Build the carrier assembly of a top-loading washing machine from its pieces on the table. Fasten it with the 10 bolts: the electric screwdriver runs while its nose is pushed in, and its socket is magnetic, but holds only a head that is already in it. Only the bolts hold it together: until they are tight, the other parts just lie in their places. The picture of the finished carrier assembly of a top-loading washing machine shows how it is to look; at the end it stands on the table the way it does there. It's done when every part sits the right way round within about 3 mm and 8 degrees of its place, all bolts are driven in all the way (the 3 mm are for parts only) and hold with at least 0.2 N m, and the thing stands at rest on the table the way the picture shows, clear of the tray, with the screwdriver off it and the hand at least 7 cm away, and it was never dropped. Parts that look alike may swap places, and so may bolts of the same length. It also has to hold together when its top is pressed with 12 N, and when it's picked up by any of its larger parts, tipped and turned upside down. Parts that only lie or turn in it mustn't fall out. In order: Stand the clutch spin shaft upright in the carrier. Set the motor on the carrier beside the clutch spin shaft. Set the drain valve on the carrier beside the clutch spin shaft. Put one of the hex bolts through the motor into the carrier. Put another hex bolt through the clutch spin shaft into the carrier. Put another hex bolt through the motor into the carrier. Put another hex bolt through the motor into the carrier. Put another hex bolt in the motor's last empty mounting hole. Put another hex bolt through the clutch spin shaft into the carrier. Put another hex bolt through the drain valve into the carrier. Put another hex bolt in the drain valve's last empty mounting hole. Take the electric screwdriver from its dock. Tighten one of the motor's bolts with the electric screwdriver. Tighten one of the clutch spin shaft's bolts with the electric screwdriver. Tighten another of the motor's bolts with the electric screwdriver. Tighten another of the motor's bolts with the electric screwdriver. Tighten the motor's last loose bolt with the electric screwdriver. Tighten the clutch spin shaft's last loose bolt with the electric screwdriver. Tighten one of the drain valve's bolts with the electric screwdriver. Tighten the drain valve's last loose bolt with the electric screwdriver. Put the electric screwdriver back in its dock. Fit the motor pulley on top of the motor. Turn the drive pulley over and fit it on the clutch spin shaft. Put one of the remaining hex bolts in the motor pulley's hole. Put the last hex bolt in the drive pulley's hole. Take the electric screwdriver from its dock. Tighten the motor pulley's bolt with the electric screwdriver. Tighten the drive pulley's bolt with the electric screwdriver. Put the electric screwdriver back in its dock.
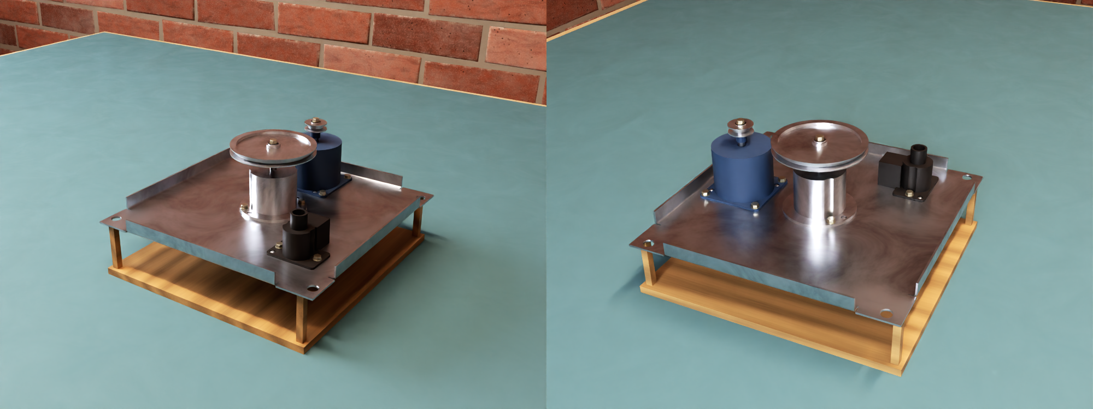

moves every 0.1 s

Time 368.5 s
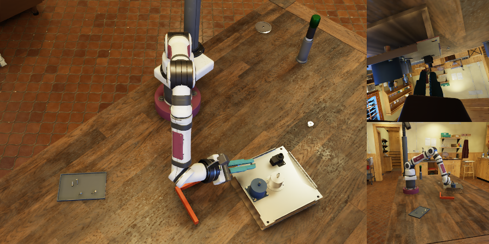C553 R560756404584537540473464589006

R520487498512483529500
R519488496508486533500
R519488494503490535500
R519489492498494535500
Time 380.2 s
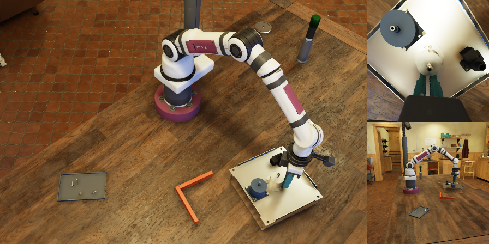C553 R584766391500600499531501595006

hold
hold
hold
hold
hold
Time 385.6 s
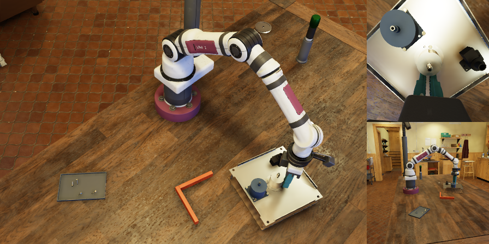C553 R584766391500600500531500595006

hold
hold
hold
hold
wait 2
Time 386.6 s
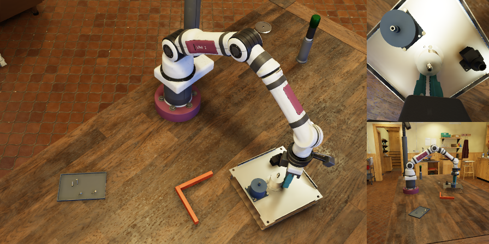C553 R584766391500600500531500595006

hold
hold
hold
hold
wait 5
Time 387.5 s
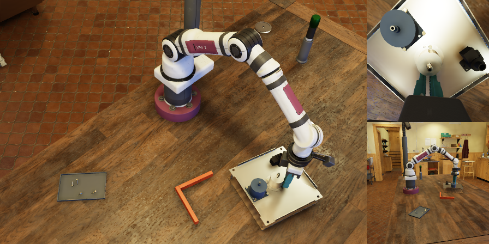C553 R584766391500600500531500595006

hold
hold
hold
R500501500
R500503500500500500504
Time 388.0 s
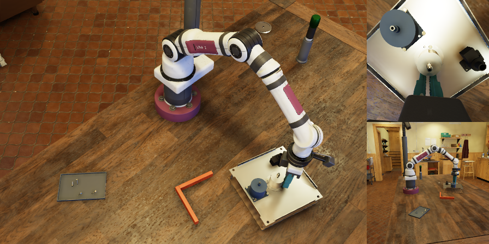C553 R584766391500600500531500595006

hold
hold
R500498499
R500494499
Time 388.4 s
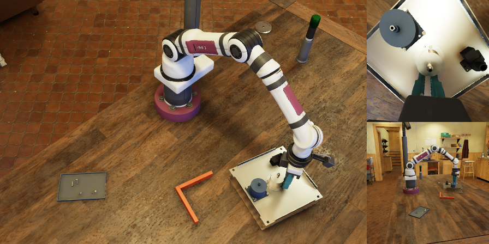C553 R584766391500600500531500595010

R501488500
R501484500
R499479499500498501500
R496474499500496501500
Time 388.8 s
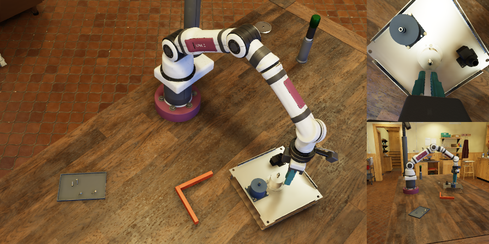C553 R584760391500600500530500595010

R488473500499491502500
R479476500499485504500
R470483500499477506500
R461490500499470508504
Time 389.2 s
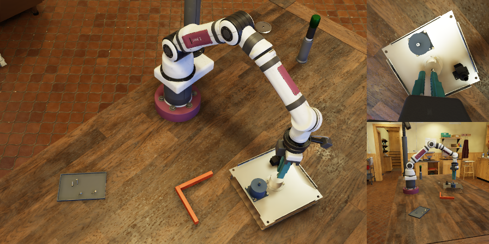C553 R574749391495600497503504600010

R454496499500465510500
R450499499500463511500
R447502499501462512500
R446504498502462513500
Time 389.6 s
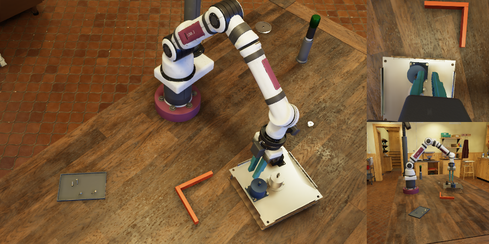C553 R554749390484598491452500588014

R447506499503462514500
R448506500504462515500
R449508501506462515500
R450509502507463515500
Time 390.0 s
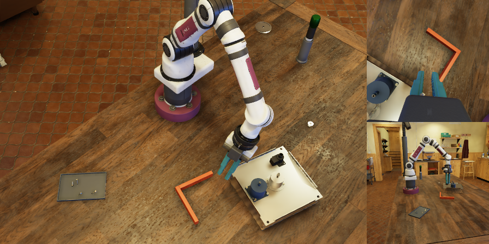C553 R532752390472595484415483549014

R449509501508463516500
R449509500509464517500
R449509500510465518500
R449509500510465518500
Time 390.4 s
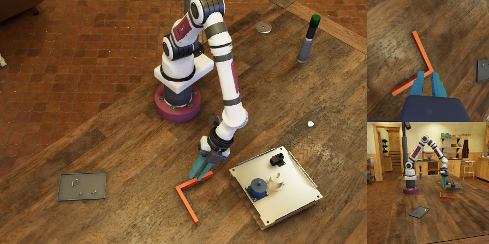C553 R514755390462590479408462505014

R449510499512465518500
R449511499513466519500
R449511499514467520500
R450510500514468520500
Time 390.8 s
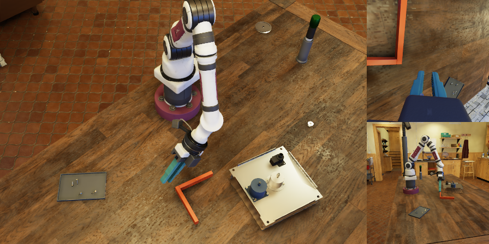C553 R490760389450582473435444449014

R450509501515469520500
R450509502516469521500
R450508501517470522500
R449508501518471522500
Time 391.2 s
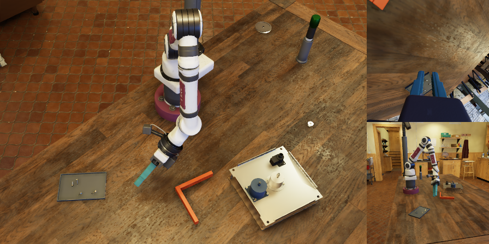C553 R468764389440573467482448417014

R449508501520472522500
R451509501520473523500
R453510500520475523500
R456510500519477522500
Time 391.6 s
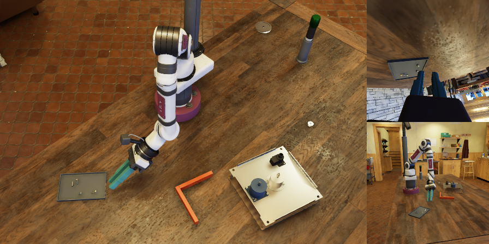C553 R448767389432563463528475407014

R462511500516481518500
R469514500513485515500
R479514501509490511500
R487513501506494507500
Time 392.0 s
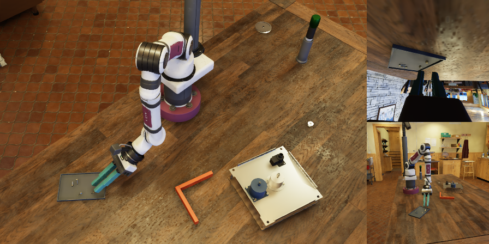C553 R437773389428556460548498412014

R493511500503497503500
R498507500
R500503500
hold
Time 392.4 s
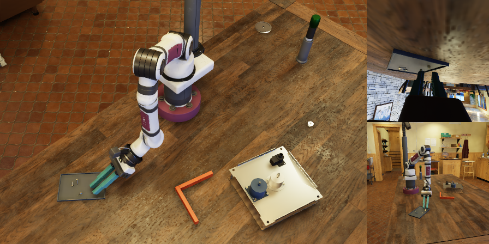C553 R436775389428556459550500413014

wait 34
R500501500
R500502500
R500504500500499500500
R500505500
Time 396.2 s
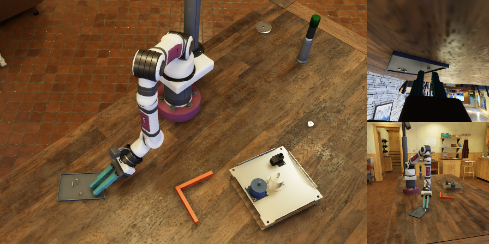C553 R436776389428556459550500413014

R500505500
R500504500
hold
hold
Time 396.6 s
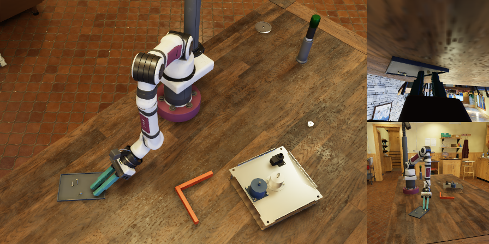C553 R436778389428556459550500414014

R500500500500499500495
hold
R500500501500500500496
R500500500500500500497
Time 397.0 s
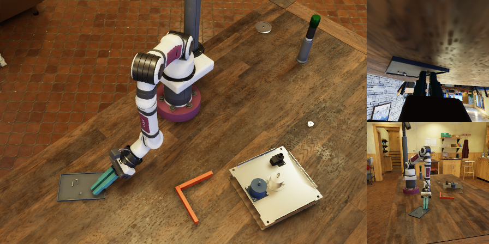C553 R436778389429556458551500414006

hold
hold
R500500500500500500497
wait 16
R501499500
R501497500
R504494501500501499500
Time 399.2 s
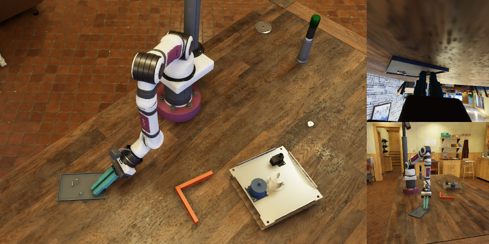C553 R436777389429556458551500414006

R508491502499502497500
R516490504497503494500
R525490507495504491500
R535491508493506488500
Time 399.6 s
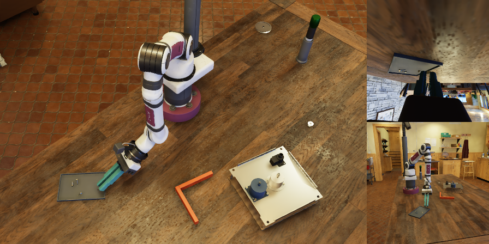C553 R442773391432560458547493412006

R544492509492508485500
R551494511491509482500
R555496511491510481500
R555497511492511481500
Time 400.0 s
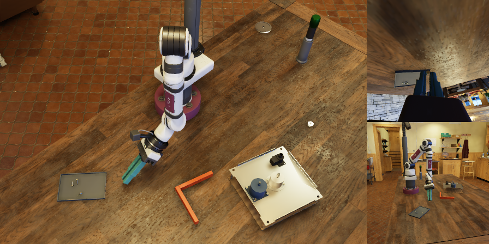C553 R463770395442569458532472410006

R554495511492511481500
R555494511493511480500
R555495511494512480500
R555495511494512480500
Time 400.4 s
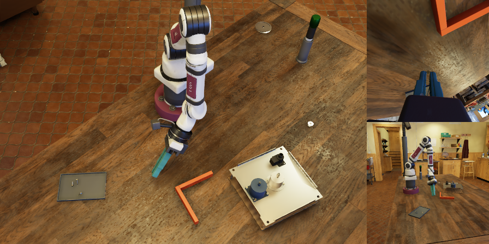C553 R486768400455579458507456410006

R554494512494512480500
R554494512495513480500
R555493512496513480500
R557493512497513480500
